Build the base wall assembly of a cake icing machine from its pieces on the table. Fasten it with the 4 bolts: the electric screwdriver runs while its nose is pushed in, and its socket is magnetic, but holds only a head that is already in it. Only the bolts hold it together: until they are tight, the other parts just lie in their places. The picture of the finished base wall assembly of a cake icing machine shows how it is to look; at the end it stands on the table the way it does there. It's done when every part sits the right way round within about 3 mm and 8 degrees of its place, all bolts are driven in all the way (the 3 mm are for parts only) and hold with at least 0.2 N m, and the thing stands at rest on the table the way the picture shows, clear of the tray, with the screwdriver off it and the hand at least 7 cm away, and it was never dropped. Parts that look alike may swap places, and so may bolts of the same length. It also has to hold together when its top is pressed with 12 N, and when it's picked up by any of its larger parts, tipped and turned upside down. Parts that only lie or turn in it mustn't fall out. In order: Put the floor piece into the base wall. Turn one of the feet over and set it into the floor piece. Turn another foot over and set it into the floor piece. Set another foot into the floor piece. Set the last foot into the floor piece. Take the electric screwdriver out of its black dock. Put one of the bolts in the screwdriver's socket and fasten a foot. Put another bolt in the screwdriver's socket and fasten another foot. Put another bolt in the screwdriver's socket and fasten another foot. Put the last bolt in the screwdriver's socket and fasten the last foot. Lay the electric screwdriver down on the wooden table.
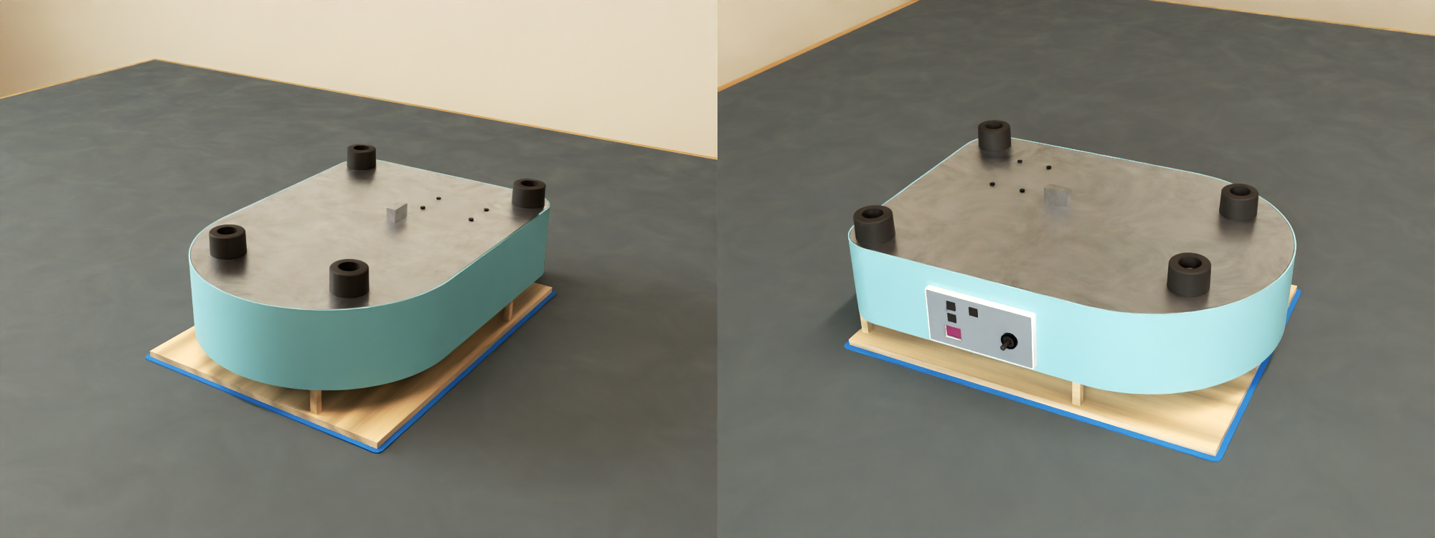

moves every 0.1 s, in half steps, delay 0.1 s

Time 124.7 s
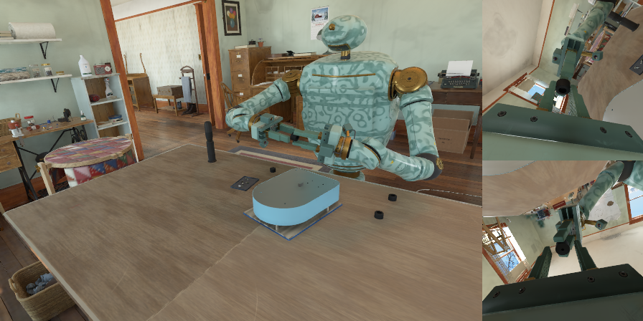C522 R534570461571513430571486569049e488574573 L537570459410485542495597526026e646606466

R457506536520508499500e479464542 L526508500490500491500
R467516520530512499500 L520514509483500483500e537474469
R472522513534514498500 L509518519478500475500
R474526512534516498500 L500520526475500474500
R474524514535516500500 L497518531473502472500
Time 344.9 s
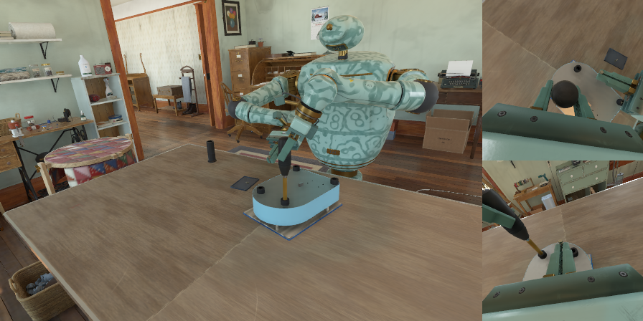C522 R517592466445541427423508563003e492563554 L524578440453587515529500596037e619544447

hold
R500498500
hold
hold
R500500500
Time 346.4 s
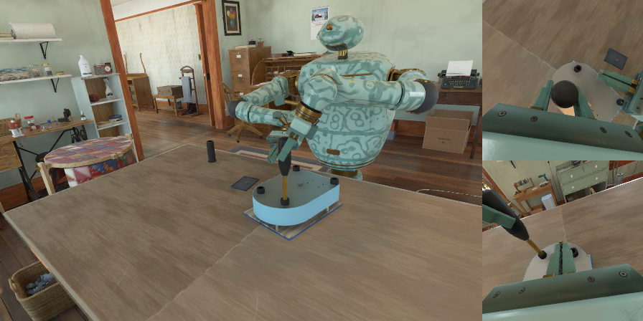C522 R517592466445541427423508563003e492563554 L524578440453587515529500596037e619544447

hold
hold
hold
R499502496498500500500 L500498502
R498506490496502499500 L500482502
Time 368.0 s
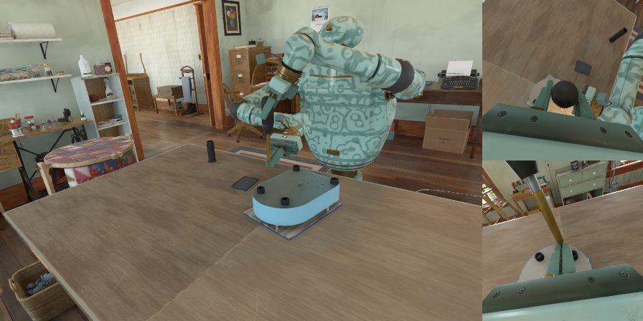C522 R516594464441539429423497563003e495563550 L515552461455584531543490590037e607530456

R500496502506500509500 L502500500
L504500499
hold
hold
hold
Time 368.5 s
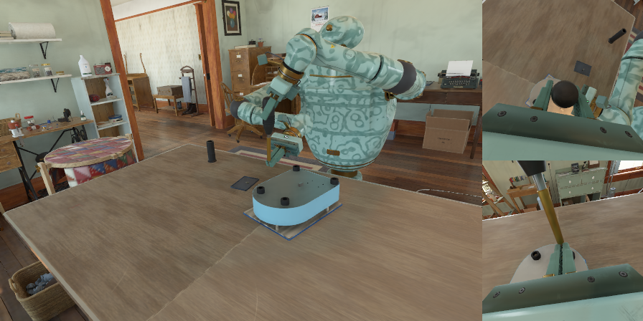C522 R516594464439538431423492563003e495562549 L515552460455583531543489590037e607531455

hold
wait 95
R500496502500500500514
R500496502500500500512 L500498502
L500494502
hold
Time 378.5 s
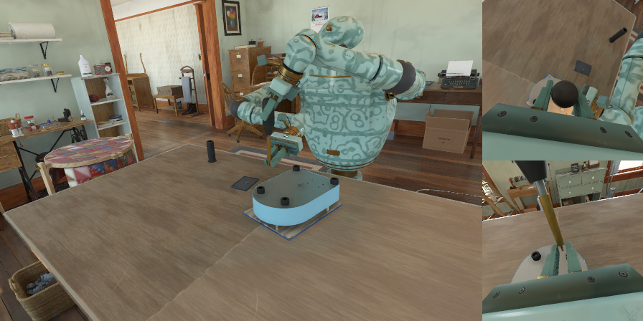C522 R516593464439538431423493563015e495562549 L515552460455584531543489590037e607531456

R505500505
R512494514
R518490525502498500500 L502490500
R519490539508494499500 L502478500
R509496541518490497500 L516470499
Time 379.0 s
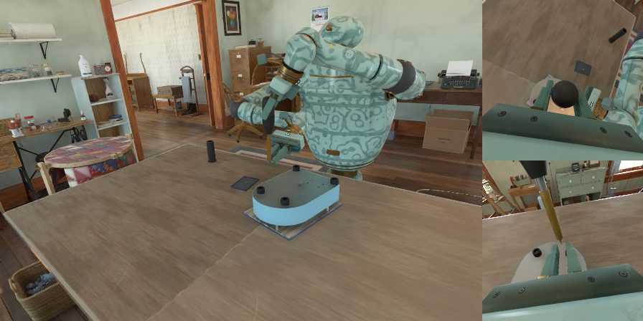C522 R519592469441541430422491561015e494563551 L515550460455584531543489590037e607530456

R491506534526486496500 L542470499498498500500
R478518526532484495500 L570480496494496501500
R476522524534484494500 L591498499494496499500
R474522527534484494500 L602512505496496499500
R474520529532482495500 L605520511495498497500
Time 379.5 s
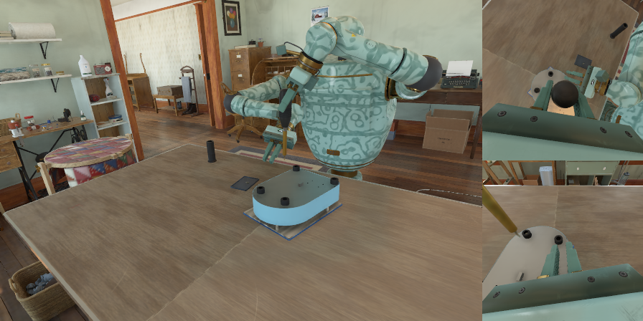C522 R514597476453561437413480546015e487555560 L533548460454585526540494592037e626530446

R477520530532482495500 L604522515495498497500
R479520534533484492500 L601524522495498497500e598506482
R479522534533484492500 L599526524496496499500
R480522536534482494500 L598528528496496499500
R480524538534482494500 L587532526
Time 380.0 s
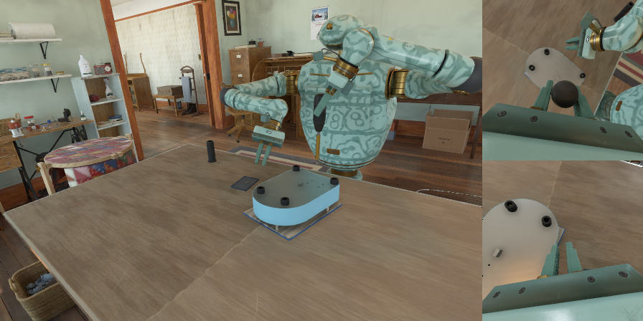C522 R508603485466580451406475524015e483550569 L560555465454586520536498593037e652533442

R480524538531484493500 L568534521498500498500
R483524541531484493500 L545540515
R481522544534482494500 L522544509500500498500
R483522543534482494500 L507542503
R483524543534484494500 L502534502
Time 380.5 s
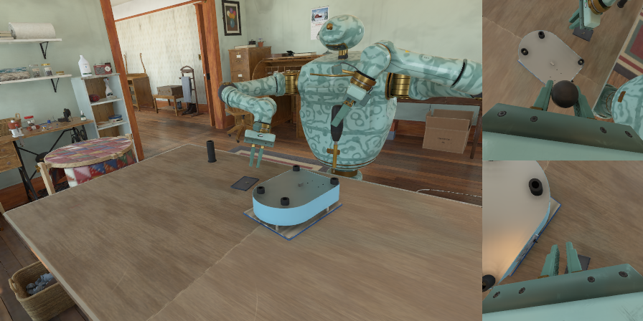C522 R504609495476592470403476503015e482549574 L570565468454587519536499593037e662537442

R485524545534484494500 L502520502
R486524547532482495500 L502506502
R486524547531482493500
R486526549534484494500
R488526551534484494500
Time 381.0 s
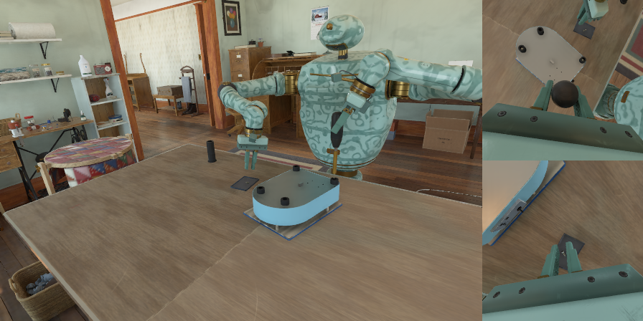C522 R500616508485599498403485480015e481548576 L570569468455587519536499593037e662540442

R488526553534484494500
R487526553534484494500
R488528553532482495500
R491534546528484495500
R495544529518490497500
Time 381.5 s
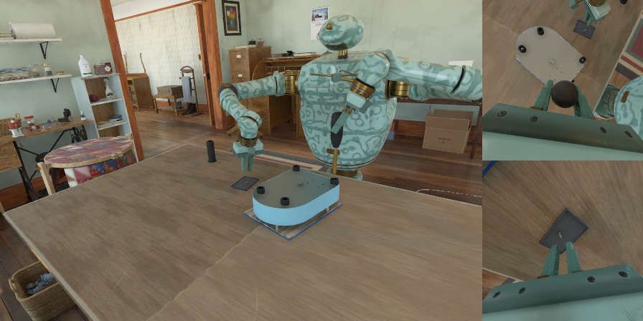C522 R497624522488596524407498463015e482551575 L570569468455587519536499593037e662540442

R498548514510496498500
R499542506
R501528504
R500512502
hold
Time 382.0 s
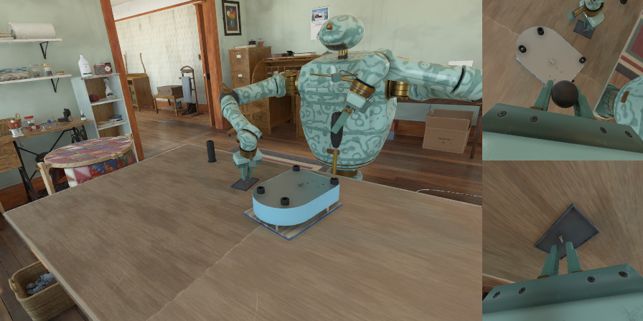C522 R496634524489595528408501461015e483556573 L570569468455587519536499593037e662540442

hold
hold
hold
hold
hold
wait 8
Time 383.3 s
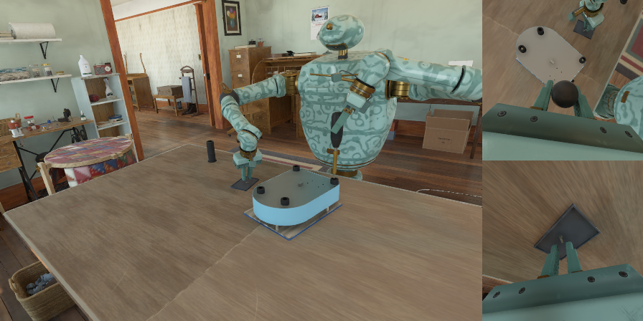C522 R496634524489595528408501461015e483556573 L570569468455587519536499593037e662540442

hold
hold
hold
hold
hold
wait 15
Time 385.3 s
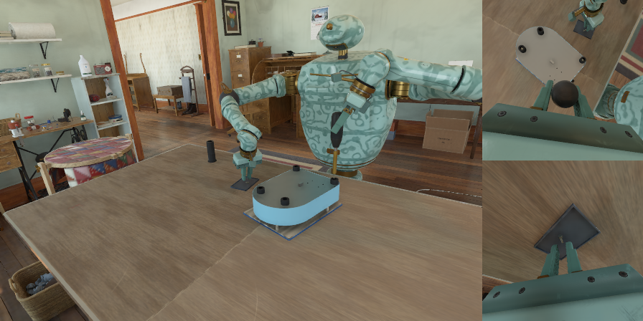C522 R496634524489595528408501461015e483556573 L570569468455587519536499593037e662540442

hold
hold
hold
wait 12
L502500502
L502504502
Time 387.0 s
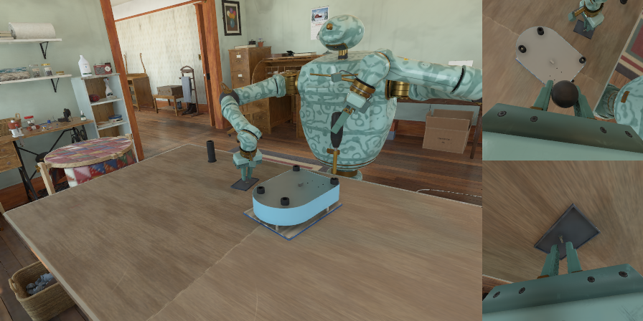C522 R496634524489595528408501461015e483556573 L570569468455587519536499593037e662540442

L502506500
L502506500
L502506500
L502506502
L503504504
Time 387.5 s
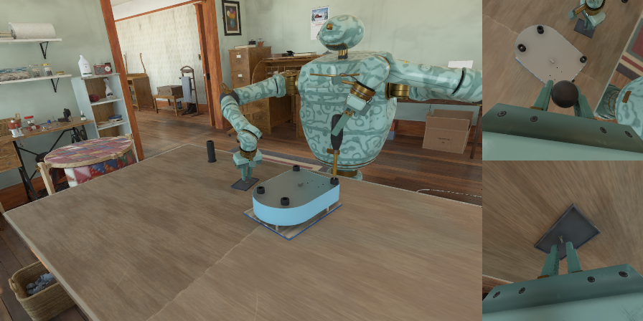C522 R496634524489595528408501461015e483556573 L570572468454587519536499593037e663542442

L502504502
L502502502
L502502502
L502502502
L502502502
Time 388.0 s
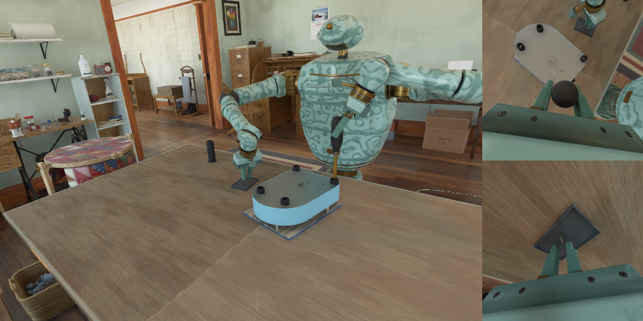C522 R496634524489595528408501461015e483556573 L570573468455587519536499593037e663542442

L500502502
L500502502
L500502502
L500502502
L500502502
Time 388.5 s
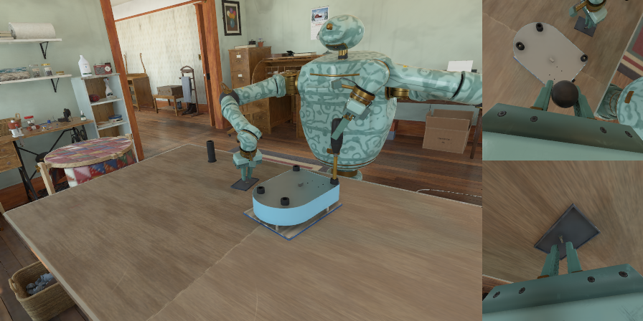C522 R496634524489595528408501461015e483556573 L570575468455587519536499593037e663543442

L500502502
hold
hold
hold
hold
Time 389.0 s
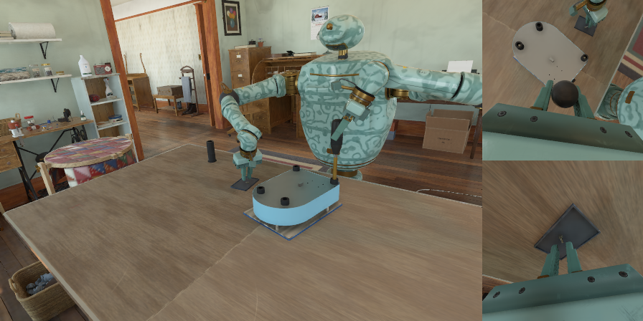C522 R496634524489595528408501461015e483556573 L570575469455587519536499593037e663543442

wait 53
R500500500 L502500500
R500504500 L502504500
R500510502500498502500 L500508502
R498514502 L500512502
R498514502 L500512500
R498512500500498500500 L502512500
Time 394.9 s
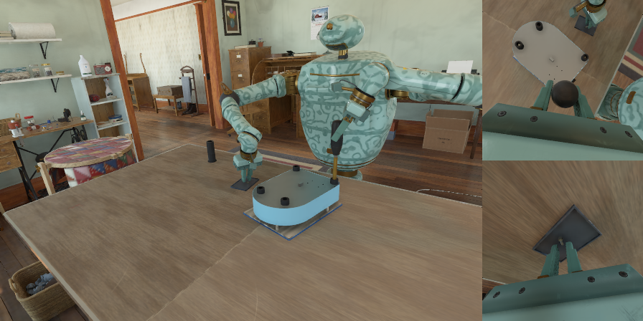C522 R496636524488595528408500460015e483558573 L570576469454587519536499593037e664544442

R500510500
L500512500
L498512500500500498500
R500500500500500500485
hold
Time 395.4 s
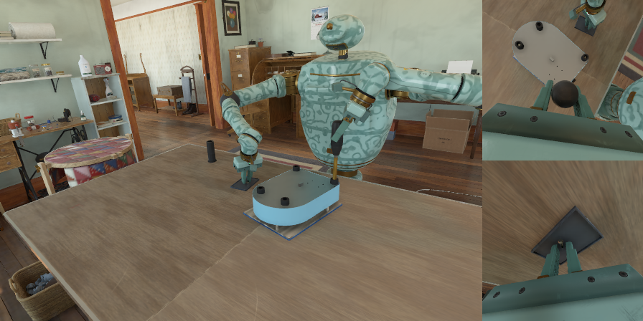C522 R496637524487595528409500459015e483559573 L570576469454587519536499593037e664544442

L500512500
hold
hold
hold
hold
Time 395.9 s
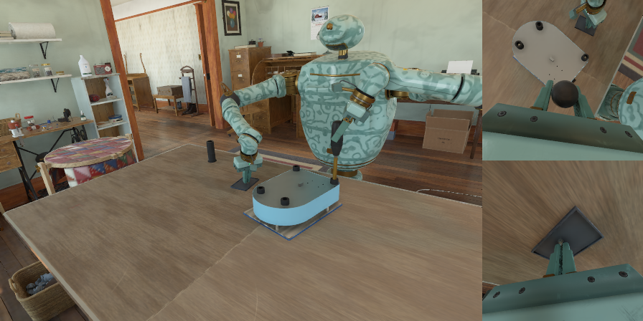C522 R496637524487595528409500459003e483559573 L570576469454587519536499593037e664544442

hold
hold
R500488500
R500476500 L500510500
R500470500
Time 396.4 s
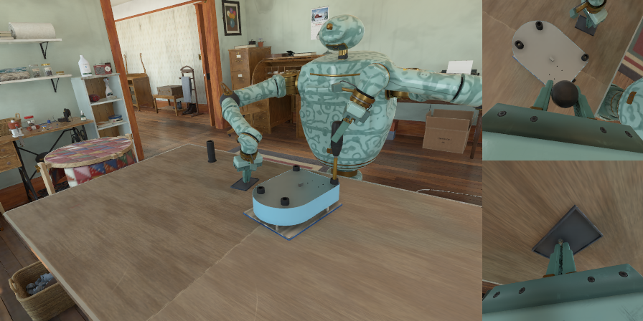C522 R496635524487595528409500459003e483557574 L570577469454587519536499593037e664544442

R500472500 L500510502
R500482500
hold
R500498500 L500510500
hold
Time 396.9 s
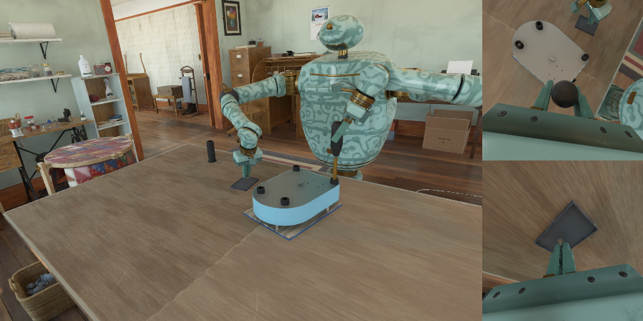C522 R496631524487595528409500459003e482555574 L570577469454587518536499593037e664544442

hold
hold
hold
hold
hold
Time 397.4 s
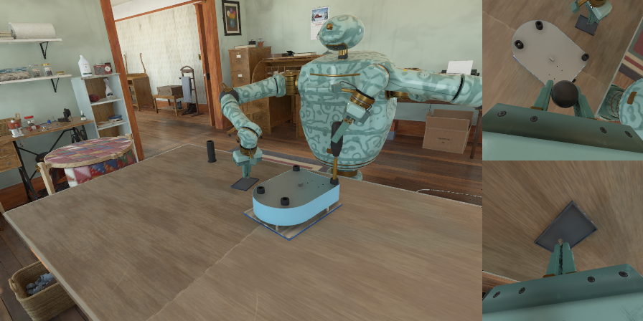C522 R496631524487595528409500459003e482555574 L570577469454587519536499593037e664545442

hold
hold
hold
hold
hold
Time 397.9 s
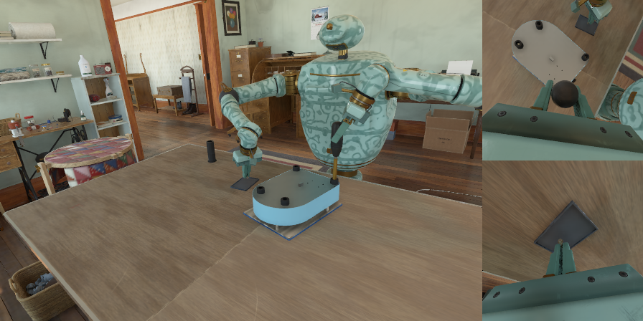C522 R496631524487595528409500459003e482555574 L570577469454587519536499593037e664545442

hold
hold
hold
hold
hold
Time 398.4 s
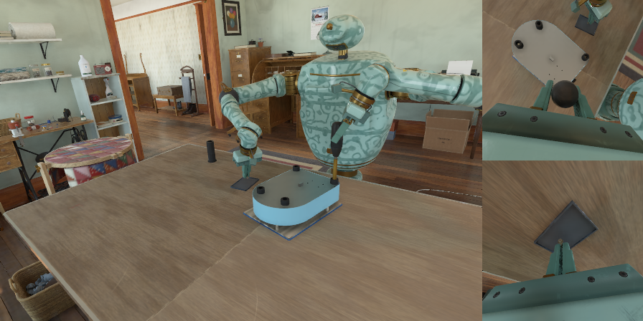C522 R496631524487595528409500459003e482555574 L570577469454587519536499593037e664545442

hold
hold
hold
hold
hold
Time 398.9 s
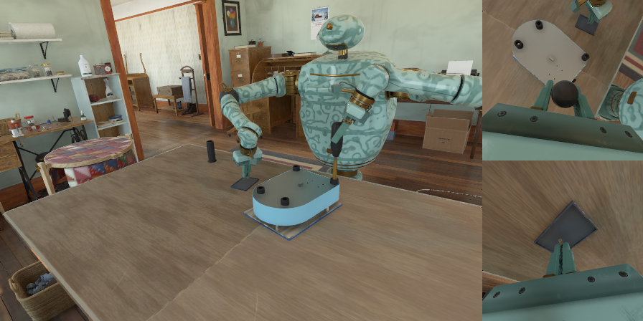C522 R496631524487595528409500459003e482555574 L570577469454587519536499593037e664545442

hold
hold
hold
hold
R500500500
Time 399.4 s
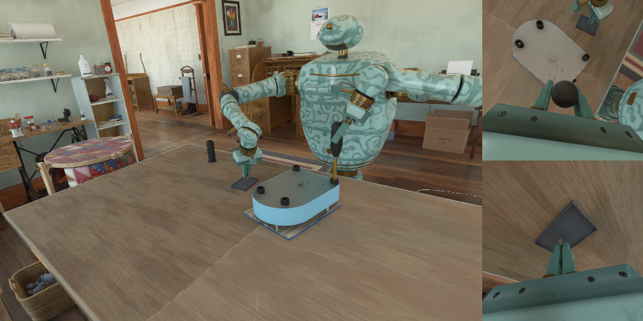C522 R496631524487595528409500459003e482555574 L570577469454587518535499594037e664545442

hold
hold
hold
hold
hold
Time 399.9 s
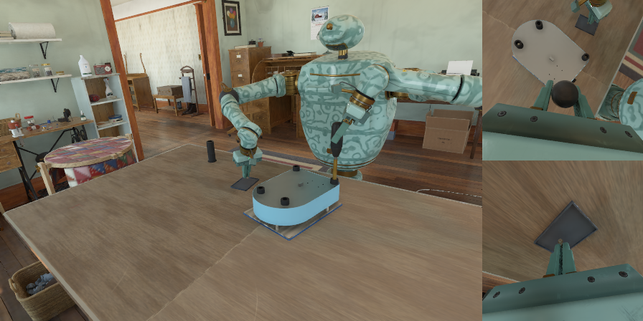C522 R496631524487595528409500459003e482555574 L570577469454587519536499593037e664545442

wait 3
R500494500
R500482500
R501468494496502499500
R505454481489506496500 L502506502
R511452468481508493500
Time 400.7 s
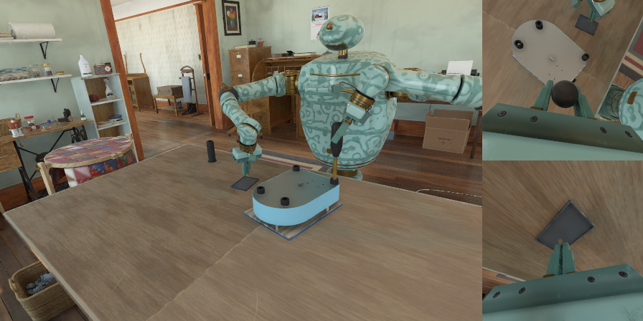C522 R496625522489596525408500461003e482552575 L570577469454587518536499593037e664545442

R515458457470510493500
R517468455466512491500
R516470453466512489500e494496523
R516468449464512490500 L500506500
R513466447464512490500
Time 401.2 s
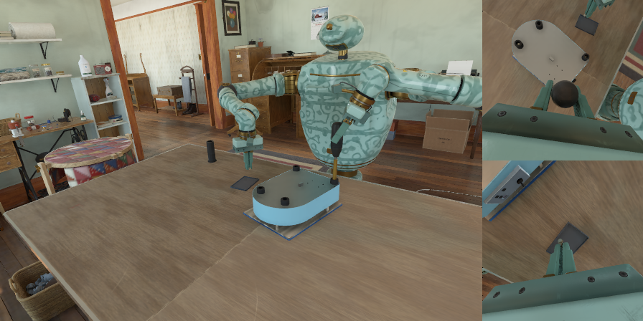C522 R500616509498600497404497471003e480550580 L570578469454587518536499593037e664545442

R513466447464512490500
R516468449464512490500
R516468449464512490500
R515466447464512490500 L502508502
R515466447464512490500
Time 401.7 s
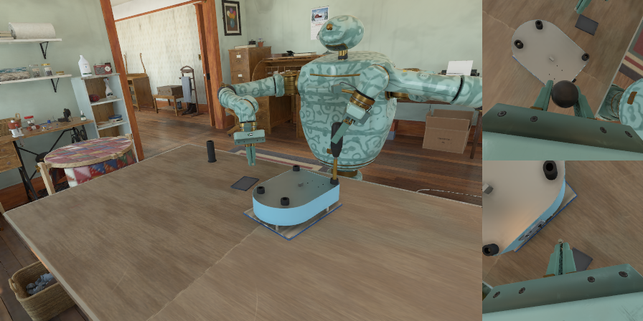C522 R503608497504595468402498482003e480552584 L570578469454587519536499593037e664545442

R514466449464512490500
R512468449464512490500
R514466449464512490500
R516466449464512490500
R513466447464512490500 L500508500
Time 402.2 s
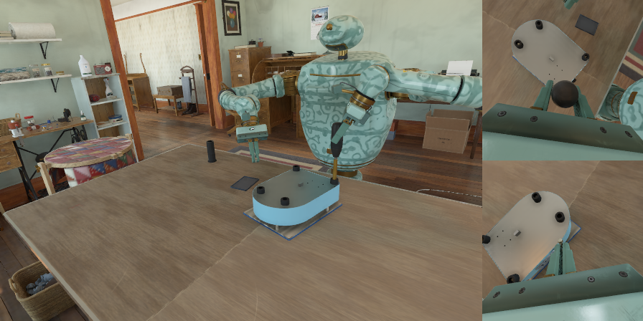C522 R507597482507577437400504494003e480557586 L570578469454587518536499593037e664545442

R513464447464514490500
R513462447464514490500
R514462449464512490500
R512462449464512492500
R512464451464512492500
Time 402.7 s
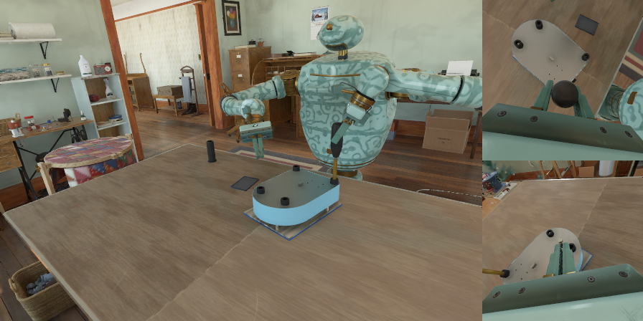C522 R511587468504552415401512503003e482565582 L570578469454587519536499593037e664545442

R510472460470510493500 L502510500
R505482471479508495500
R502492486489504498500
L500512500
hold
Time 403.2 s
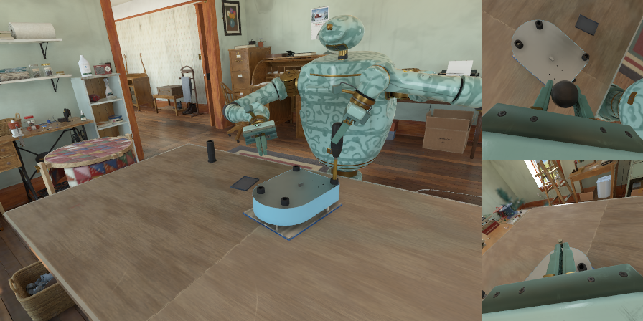C522 R512583462501538408402517506003e485571580 L570578468454587519536499593037e664545442

R500500500
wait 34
R497502496 L502504500
R493504493498502500500 L502490500
R490506489 L500468500
R492506489498504502500 L500444502
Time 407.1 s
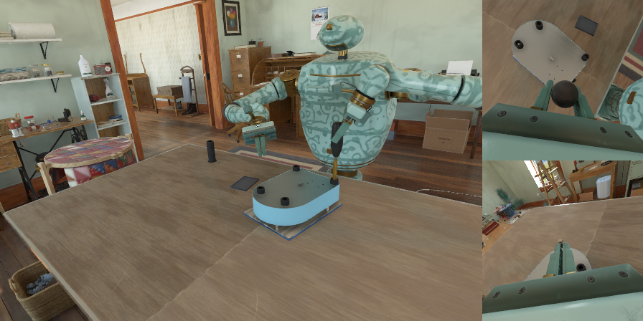C522 R511583461501538408402517506003e485571579 L570577468454587519536499593037e664545442

R495504493 L488418502498496500500
R498502498498502500500 L466412504498490502500
L440418504498484502500
L417432504499478504500
L407440501499474504500
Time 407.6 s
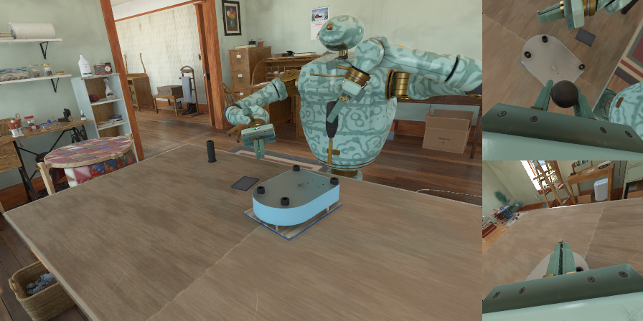C522 R509584459499537407402516508003e485573578 L561557469453587514528500596037e650531442

L406440497499474504500
L406440495497474505500
L405444491497474507500
L405444488497474507500
L406442483499474506500
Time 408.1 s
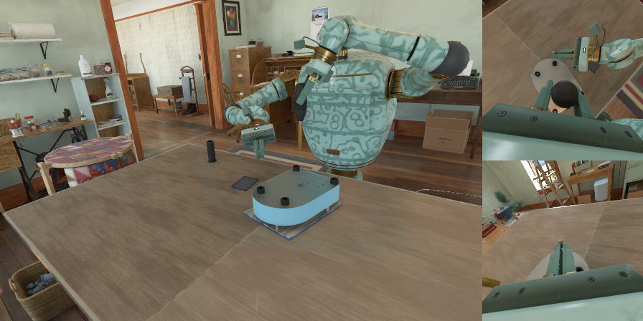C522 R509584459499537407402516508003e485573578 L536542468449586501505501600037e627518450

L406444481499476504500
L406448481497478505500
L418466483497480505500
L440494484497484505500
L465516486499490504500
